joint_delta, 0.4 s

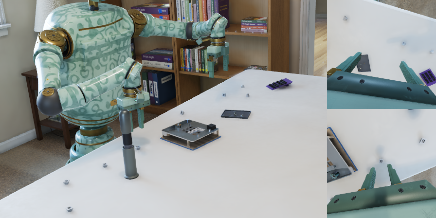R joints 67 44 -64 120 116 -128 132, 427 -187 854, -1 0 -100, -31 -95 0, 34. L joints 59 65 -40 112 128 -134 87, 452 364 915, 0 0 -100, 1 100 0, 110. Torso joints 258. Base. Camera 1481 -1357 1476, -58 74 -34, 80 59 -8

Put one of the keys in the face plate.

R426490495464371572598500 L500500500501500500500500 B500500500
